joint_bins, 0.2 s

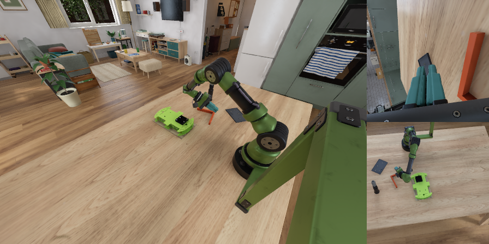R joints -5 52 -23 85 -56 116 8, 313 -163 88, -79 -35 -50, 40 34 -85, 6. Camera 37 439 553, 50 -54 -67, -73 -68 0

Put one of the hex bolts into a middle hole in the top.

114 131 131 121 103 145 85 0
